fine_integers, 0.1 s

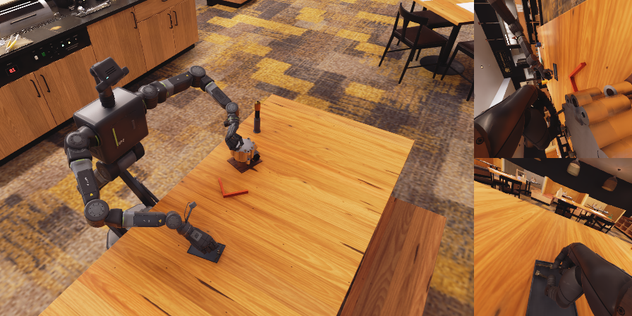R 662 -141 28, 23 30 -93, 97 -10 20, 5, tips 18 32 107, 18 62 108, 7 43 74, -10 40 66, -21 39 60. L 501 352 157, 80 -16 -57, 18 98 -2, 0, tips 18 -36 106, 19 -52 108, 7 -45 63, -10 -43 56, -22 -42 51. Base. Camera 1263 -829 1383, -41 62 -67, 84 54 -2
66235,-14062,2771,-22127,-20571,-5785,506,1762,3243,10658,1788,6170,10810,658,4328,7420,-961,4004,6602,-2107,3882,5960,50079,35166,15705,1920,21734,-1245,0,1832,-3615,10624,1929,-5163,10817,688,-4509,6262,-1020,-4289,5608,-2190,-4188,5095,0,0,0

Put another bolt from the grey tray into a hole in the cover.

66237,-14070,2814,-22124,-20572,-5777,462,1767,3248,10657,1785,6163,10811,654,4341,7375,-962,4003,6610,-2089,3884,5968,50101,35148,15688,1921,21740,-1247,35,1870,-4034,10427,2027,-4720,10533,688,-4513,6257,-1033,-4317,5597,-2146,-4176,5111,-3,-8,0
